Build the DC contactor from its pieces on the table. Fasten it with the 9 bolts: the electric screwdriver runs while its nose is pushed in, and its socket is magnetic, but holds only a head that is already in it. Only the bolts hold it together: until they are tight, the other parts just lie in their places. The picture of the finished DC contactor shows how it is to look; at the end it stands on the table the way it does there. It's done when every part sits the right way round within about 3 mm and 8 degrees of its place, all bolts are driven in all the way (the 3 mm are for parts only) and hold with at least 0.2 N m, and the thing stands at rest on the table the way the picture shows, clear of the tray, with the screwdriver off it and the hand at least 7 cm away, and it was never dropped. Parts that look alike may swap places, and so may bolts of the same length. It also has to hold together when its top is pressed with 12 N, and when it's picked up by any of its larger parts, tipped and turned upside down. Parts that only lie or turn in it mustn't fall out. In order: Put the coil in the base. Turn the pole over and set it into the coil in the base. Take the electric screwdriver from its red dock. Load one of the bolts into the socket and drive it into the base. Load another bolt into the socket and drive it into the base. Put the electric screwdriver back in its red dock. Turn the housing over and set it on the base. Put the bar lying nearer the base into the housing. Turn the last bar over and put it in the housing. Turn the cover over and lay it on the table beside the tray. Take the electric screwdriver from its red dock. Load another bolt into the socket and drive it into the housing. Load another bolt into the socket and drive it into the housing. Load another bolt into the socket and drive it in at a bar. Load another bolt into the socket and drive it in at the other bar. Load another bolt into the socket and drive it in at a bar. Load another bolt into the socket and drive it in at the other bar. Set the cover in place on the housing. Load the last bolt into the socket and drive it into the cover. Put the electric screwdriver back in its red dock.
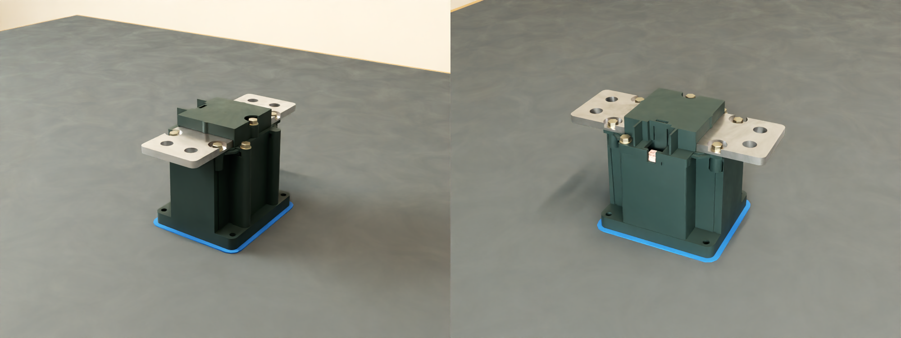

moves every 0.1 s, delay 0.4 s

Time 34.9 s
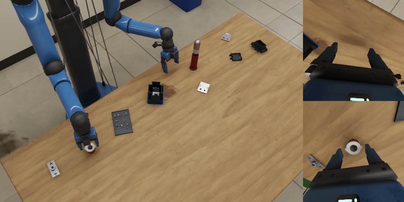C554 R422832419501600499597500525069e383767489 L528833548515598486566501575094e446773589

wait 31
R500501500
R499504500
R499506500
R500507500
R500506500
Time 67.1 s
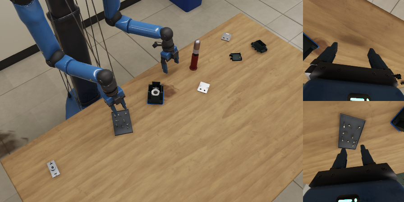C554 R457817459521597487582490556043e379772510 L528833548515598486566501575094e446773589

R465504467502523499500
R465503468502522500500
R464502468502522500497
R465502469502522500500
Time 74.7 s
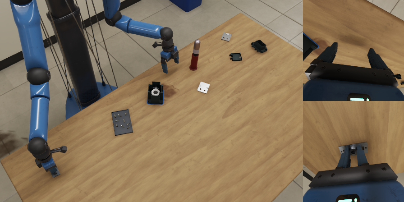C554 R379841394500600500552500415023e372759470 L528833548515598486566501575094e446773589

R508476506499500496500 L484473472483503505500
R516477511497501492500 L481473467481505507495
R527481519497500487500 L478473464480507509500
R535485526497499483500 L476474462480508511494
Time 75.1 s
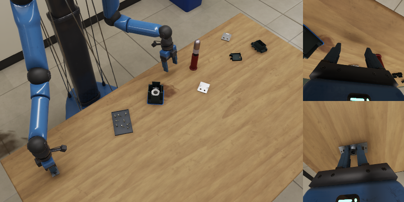C554 R379838394500600499552499415023e371760472 L526828544516596479566505575074e444773589

R539487529499499481500 L476476461480509513500
R541487530501499479500 L475478460480510515494
R542487531503498479500 L474479460481511517500
R541488532505496480500 L472479460482513519500
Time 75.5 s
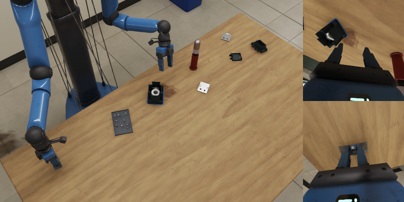C554 R386828399512599496551490415023e371765481 L517816530504588453569532565063e442773590

R541487533506496481500 L473481461483514521500
R541486534508496481500 L474483462484514523500
R541485534509495481500 L474485463486514525500
R541485534511494481500 L475488466489514526503
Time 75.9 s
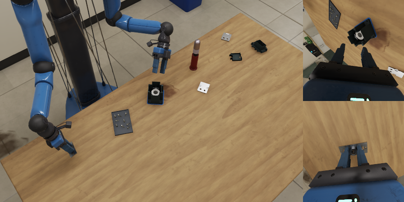C554 R404822413541591496548475416023e370770494 L506806513478569431567562541051e447773588

R540484534512493481500 L477493469492512527500
R539484535513493482500 L480498472495510527500
R538484535515493483500 L481502476498508523500
R538484535517492483500 L482504480501505517495
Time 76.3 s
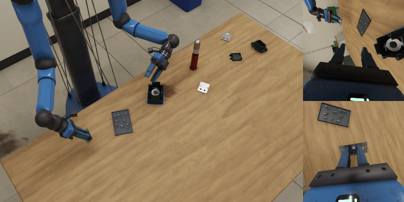C554 R422816428565576509546471416023e370771500 L494798496444538426546588510051e459772581

R537484535518491484500 L482504484501502509500
R536485535519491486500 L484502487501501504500
R536485534520490487500 L488501492501500501505
R535486532520490488500 L494500495
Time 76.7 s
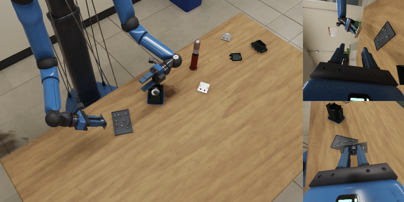C554 R440810443580552530548475416023e371771502 L485797483424505435509600498054e471769570

R532488529518492491500 L498500498
R529491526514494494500
R525494521509497496500
R520497516504499498500
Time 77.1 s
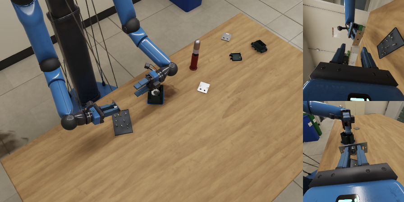C554 R456803458582522552556488418023e376770498 L478798477422500437500600500049e471768566

R512499511
R507499506
R503500502501500500500
hold
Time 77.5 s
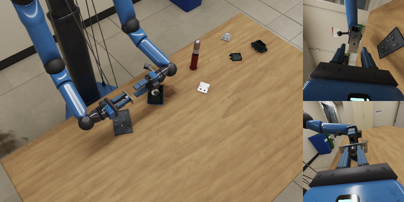C554 R469799470578502563563499422023e382768495 L478798477422500437500600500049e470768566

hold
hold
hold
hold
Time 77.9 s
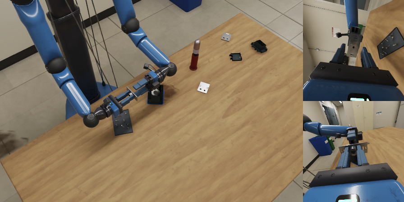C554 R473799473578500563563500422023e384768495 L477798477423500437500600500049e470768566

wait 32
L498500499
L496501497
L495501496501501500500
L494500495
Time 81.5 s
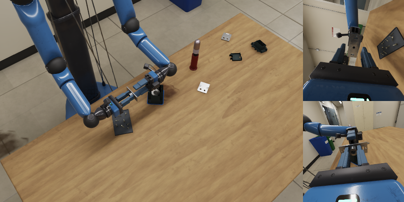C554 R473799473578500563563500422023e384768495 L477798477423500437500600500049e470768566

L494500495
L496500496
L497500498
hold
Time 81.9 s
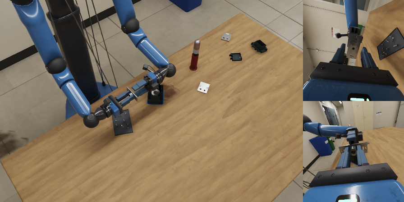C554 R473799473578500563563500422023e384768495 L476799475422500437500600500049e470768566

L499500500
L500499500500499500460
L500499500500500500460
L500500500500500500460
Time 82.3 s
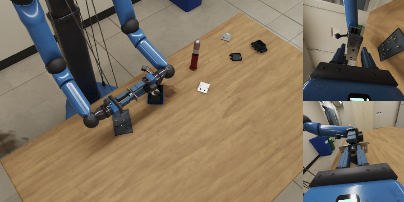C554 R473799473578500563563500422023e384768495 L474799474422500438500600501049e470768565

L500500500500500500460
L500500500500500500490
L500500500500500500490
L499500500500500500490
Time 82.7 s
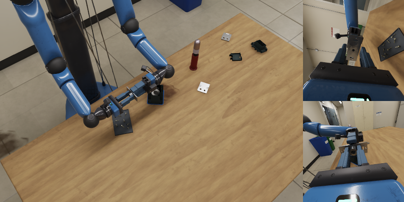C554 R473799473578500563563500422023e384768495 L474799474422500437500600500036e470768565

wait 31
R500499501500500499515
R500499501500500499510
hold
R500499500500500500500 L500500500
hold
hold
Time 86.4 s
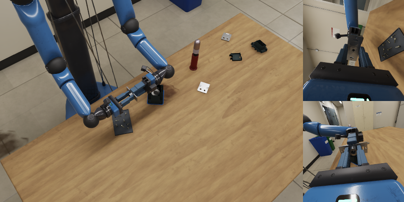C554 R473799473578500563563500422023e384768495 L474799474422500437500600500035e470768565

R498500500
R495500497
R491500493499500500504
R486500489498500500500
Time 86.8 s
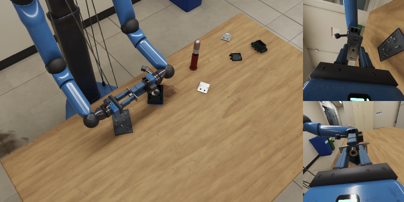C554 R473799473578500563563500422033e384768495 L474799474422500437500600501035e470768565

R482500487493500499511 L500499501
R479501487486500499500 L502499502
R478503488478500499515 L504500505500500498500
R478504488471499499500 L507502507500501494500
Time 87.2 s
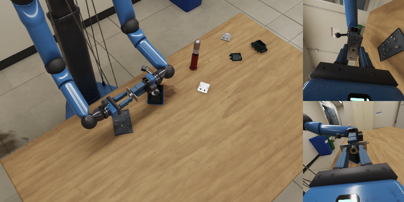C554 R470799470578501563563499422033e383768495 L474799474422500437500600501035e470768565

R478505488467498500508 L509505509500502488500
R478505488466497501500 L510507511501503482500
R477505487467496503507 L510508511502504479500
R475505486467495504500 L510508511502505477500
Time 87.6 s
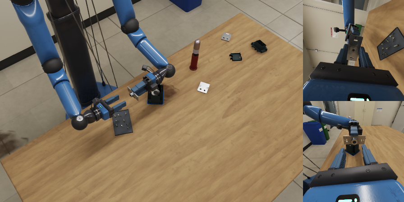C554 R461800464578516560563477425050e379769496 L475799475422502437503600501035e470768565

R474504484468494505508 L511509511502505476500
R473505484469494507500 L512510512503505476500
R472505484469492509507 L512510512504505476500
R470504483470490511500 L513509512505505476500
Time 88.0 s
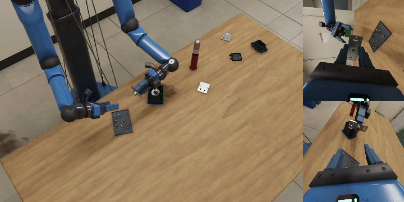C554 R450802458574547548567446450065e374771502 L480803480423526442531595502035e469769568

R469504482471489513500 L514509512506506476500
R469504481473488516500 L514509512507506477500
R468504481475487518500 L514510513508506478500
R467503481477486519500 L515510514509507478500
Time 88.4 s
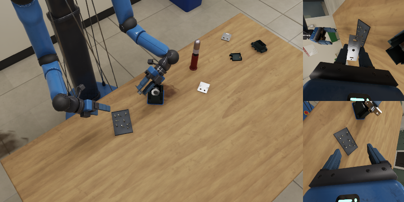C554 R438804451563574525578438487080e371772508 L485807485434556450564577502035e467770570

R467502482480486520500 L515509514511507478500
R469502484483486521500 L516508515512507479500
R474501487487489518500 L516507515512507480500
R483501492492493512500 L516507515513507480500
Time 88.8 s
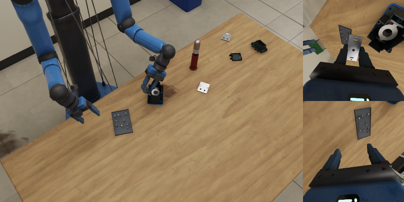C554 R423805443539592501589462525080e369773512 L492812491455581463587550502035e465771571

R491501496496496507500 L514508515513506483500
L511508512512505486500
L508507508508503490500
R500500500 L504505505504502495500
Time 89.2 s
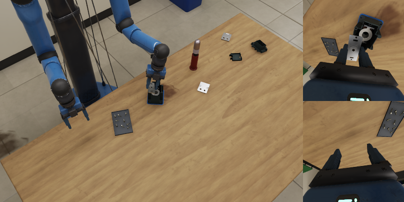C554 R411806436514598483588495547080e369773514 L499816497481597483598519498035e463771570

L502504503502501498500
hold
hold
hold
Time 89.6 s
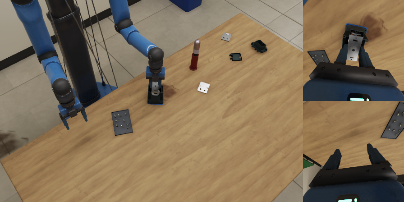C554 R409806435511598482587500549080e369773514 L504819502499600498600501493035e461771569

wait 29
L499501500
L499504500
L500508501
L500512501
L500514501
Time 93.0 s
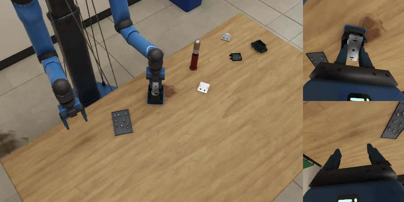C554 R409806435511598482587500549080e369773514 L504820502500600500600500493035e461771569

L500513500
L500509500
L500505500
L500502500
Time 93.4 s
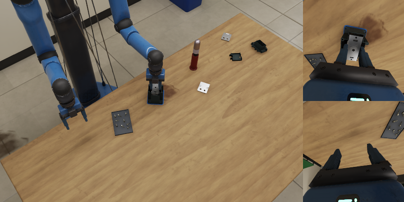C554 R409806435511598482587500549080e369773514 L504824502500600500600500493035e461771570

hold
hold
hold
hold
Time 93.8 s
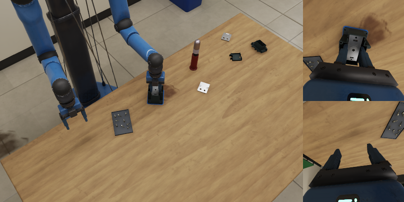C554 R409806435511598482587500549080e369773514 L504829502500600500600500493035e461771570

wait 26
L500501500
hold
L500501500
hold
L499501500
L499501500
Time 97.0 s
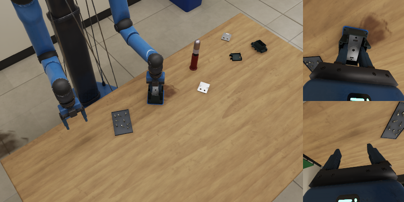C554 R409806435511598482587500549080e369773514 L504829502500600500600500493035e461771570

L500502500
L500502500
L500502500
L500502500
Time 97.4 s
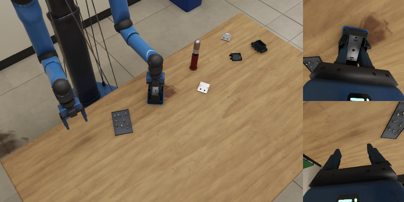C554 R409806435511598482587500549080e369773514 L504830502500600499600500493035e461771570

L500502500
L500501500
hold
hold
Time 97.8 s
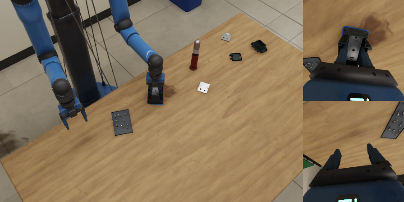C554 R409806435511598482587500549080e369773514 L504831502500600500600500493035e461771570

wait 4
L500500501500500501514
L500500501500500501504
hold
hold
hold
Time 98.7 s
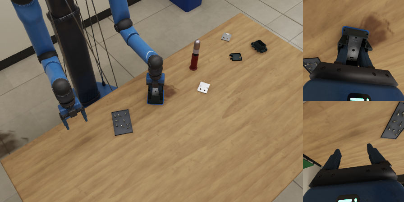C554 R409806436511598482587500549080e369773514 L504832502500600500600500493035e461771570

hold
hold
hold
hold
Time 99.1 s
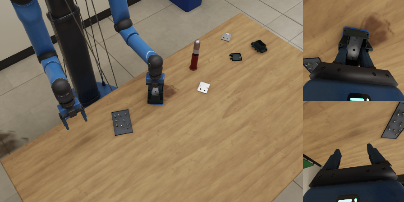C554 R409806436511598482587499549080e369773514 L503831502500600500600500493039e461771570

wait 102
L499499500
L499498500
L500493499
L501486500
L501479500500500499506
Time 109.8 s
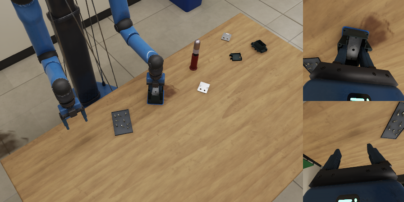C554 R409806436511598482587500549080e369773514 L504831502500600500600500493039e461771570

L501471501498499499500
L504466504496496498511
L511465510493492496500
L517467517491489494503
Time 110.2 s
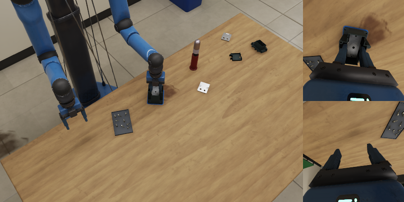C554 R409806435511598482587500549080e369773514 L504827502500600499600500493039e461771570

L522471523490485494500
L526474527489482494504
L528475529490480494500
L529476531491479495503
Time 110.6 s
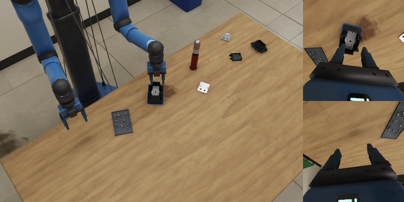C554 R409806435511598482587499549080e369773514 L507812505505599491600495502054e460771573

L529478532492479496500
L529481533492479496504
L531482534492479496500
L531483535493479496500
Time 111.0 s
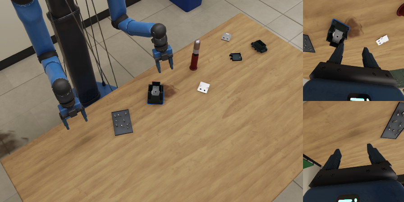C554 R409806436511598482587500549080e369773514 L519800517518596479595489531061e455773581

L530485536494478496500
L531487536494478497500
L533491536494479498500
L533496535495480499505
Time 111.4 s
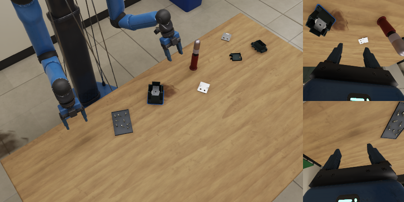C554 R409806435511598482587499549080e369773514 L532791532531592474579490560064e453773585

L531502532496482500500
L525509526497485502500
L519515517498489502500
L513516508499494502505
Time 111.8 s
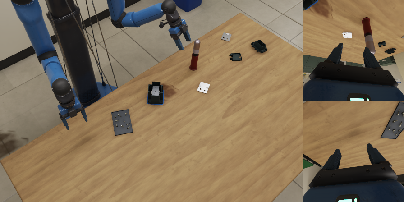C554 R409806436511598482587499549080e369773514 L546786548542588478555495583064e455773585

L507512502500498501497
L503506500
hold
hold
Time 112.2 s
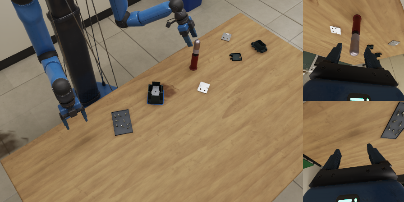C554 R409806436511598482587500549080e369773514 L557791558544588482537500593069e460772584

hold
hold
hold
hold
hold
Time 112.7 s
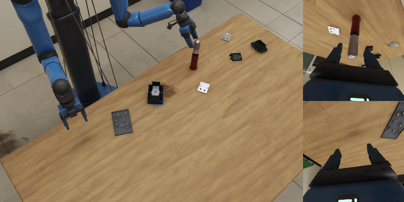C554 R409806436511598482587500549080e369773514 L558794558543588483536500593067e461772584

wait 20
L501501499
L502503499
L504508499
L506512498
L507515497
L508517497
L508518496
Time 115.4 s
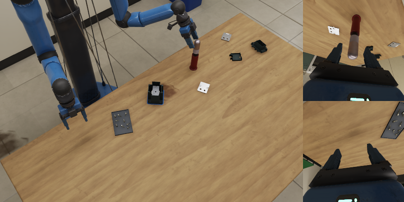C554 R409806436511598482587500549080e369773514 L559794558543588483536500593067e461772584

L508517496
L507513497
L505509499
L503505500
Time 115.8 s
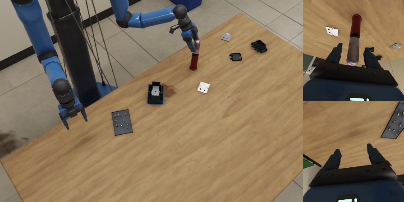C554 R409806436511598482587500549080e369773514 L562801557543588483536500593067e462772584

L502502500
hold
hold
L500499500500500500460
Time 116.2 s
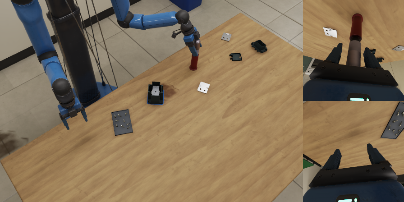C554 R409806436511598482587500549080e369773514 L565807555543588483536500593067e463772583

L500500500500500500460
L500500501500500500460
hold
L499499500500500500460
L499500500500500500460
hold
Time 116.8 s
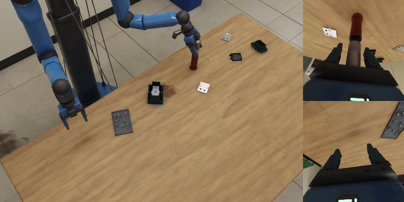C554 R409806436511598482587500549080e369773514 L565808555543588483536500593067e464772583

hold
hold
hold
hold
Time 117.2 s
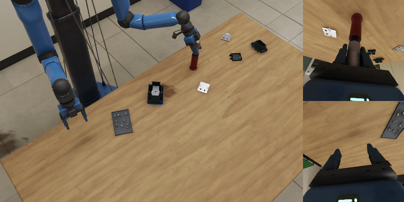C554 R409806436511598482587500549080e369773514 L565808556544588483536500593039e463772583

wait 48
R501501501500499500504 L500499500
R506503503500497500500 L500497500
R514506506501495501508 L500493500
R524510511501492501500 L500485500
R532514515501490501504 L500476500
R538517517502488501500 L500468500
R541517519502487501500 L500463500
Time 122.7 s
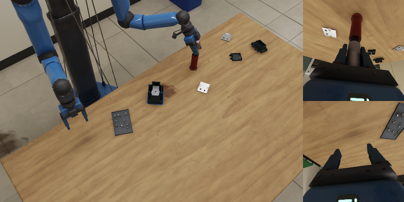C554 R411807436511598482586500551081e369773514 L565808556543588483536500593039e464772583

R542517520502487501500 L500459499
R542517520502488501500 L499457498
R540517520502488501500 L496457497499501498500
R538517520503489502500 L491460492499502496500
